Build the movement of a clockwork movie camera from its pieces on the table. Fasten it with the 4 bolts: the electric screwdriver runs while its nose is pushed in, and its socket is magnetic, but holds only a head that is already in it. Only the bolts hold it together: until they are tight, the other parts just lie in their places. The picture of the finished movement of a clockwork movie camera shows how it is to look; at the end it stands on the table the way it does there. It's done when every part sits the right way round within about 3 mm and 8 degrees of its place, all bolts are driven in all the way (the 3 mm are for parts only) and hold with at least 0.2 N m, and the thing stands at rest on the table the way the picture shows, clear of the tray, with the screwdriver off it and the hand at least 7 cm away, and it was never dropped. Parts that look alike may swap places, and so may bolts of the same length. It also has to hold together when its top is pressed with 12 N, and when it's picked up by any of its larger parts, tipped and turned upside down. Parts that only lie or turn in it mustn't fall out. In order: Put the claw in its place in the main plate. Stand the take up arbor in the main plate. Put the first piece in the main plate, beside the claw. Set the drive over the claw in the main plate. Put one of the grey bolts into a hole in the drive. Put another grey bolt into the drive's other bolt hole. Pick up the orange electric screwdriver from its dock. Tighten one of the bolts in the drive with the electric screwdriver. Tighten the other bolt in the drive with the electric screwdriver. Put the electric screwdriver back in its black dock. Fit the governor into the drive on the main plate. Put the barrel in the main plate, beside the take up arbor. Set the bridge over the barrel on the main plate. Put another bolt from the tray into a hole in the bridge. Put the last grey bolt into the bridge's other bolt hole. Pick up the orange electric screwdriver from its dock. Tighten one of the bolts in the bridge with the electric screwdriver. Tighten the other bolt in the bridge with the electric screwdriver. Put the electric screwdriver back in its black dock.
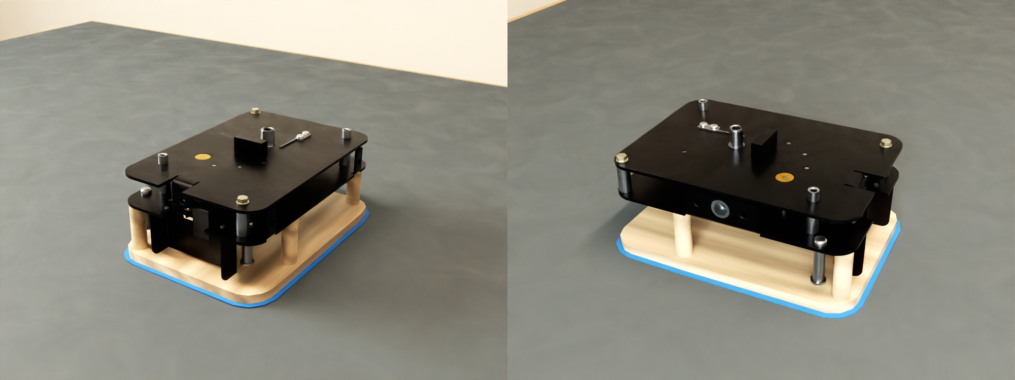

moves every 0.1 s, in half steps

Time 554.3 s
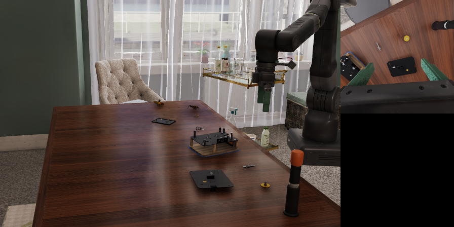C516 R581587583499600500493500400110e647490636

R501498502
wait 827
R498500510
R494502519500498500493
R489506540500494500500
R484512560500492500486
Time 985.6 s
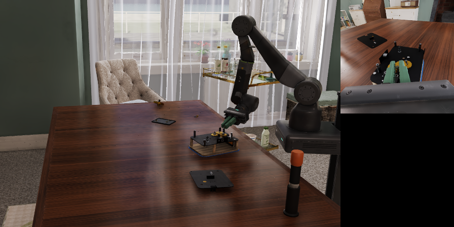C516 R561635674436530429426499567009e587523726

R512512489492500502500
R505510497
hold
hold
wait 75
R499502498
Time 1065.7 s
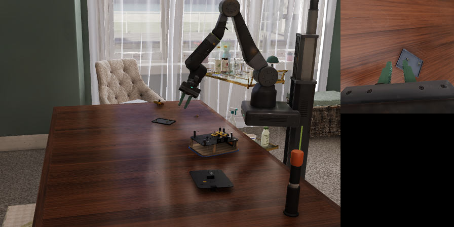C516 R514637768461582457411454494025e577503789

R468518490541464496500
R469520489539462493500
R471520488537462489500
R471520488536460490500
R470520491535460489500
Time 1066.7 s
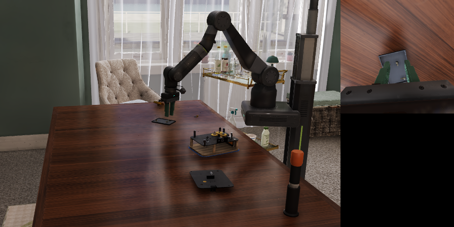C516 R497648762496600499441497419035e561520768

R496514500504492495500
R500508500502496499500
hold
hold
R501500502498500501503
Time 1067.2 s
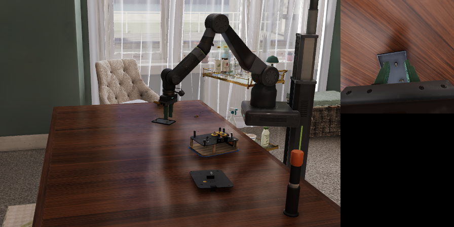C516 R496650762498600502445500417035e559523766

hold
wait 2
R503498501500500500494
hold
hold
R501498502500500500504
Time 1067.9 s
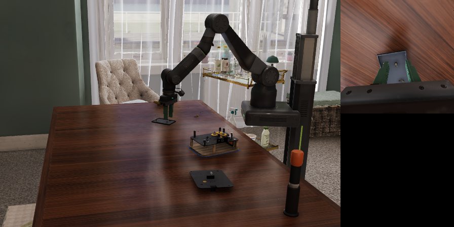C516 R496651762498600501445500417038e559523767

hold
hold
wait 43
R501500502500500500491
R502502504500502500500
R502504508500502500481
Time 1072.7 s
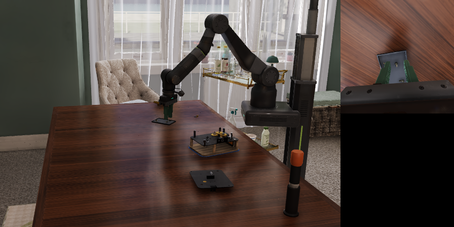C516 R496651762498600501444500417020e558523767

R502506508
R502508508
R500512504
R499516503
R501518502
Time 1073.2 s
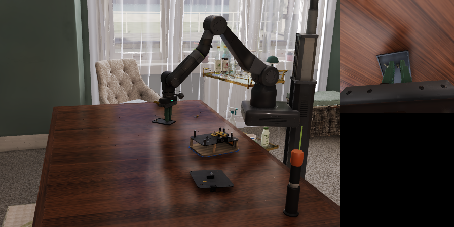C516 R496655763498600501444500417013e557525767

R501514502
R501510502
R501506502
hold
hold
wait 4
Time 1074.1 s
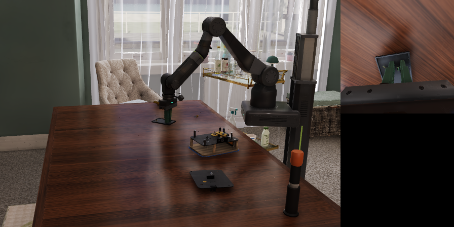C516 R496657763498600501444500417013e555527766

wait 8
R503500501
R503502501501502502488
hold
R502498499500500500500
hold
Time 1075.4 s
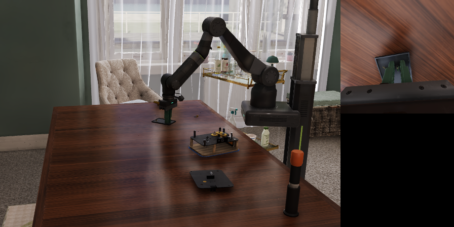C516 R496658763498600502444500417009e555527766

hold
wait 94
R501494502
R503486501498498501500
R505476497498496501500
R509472491500488504500
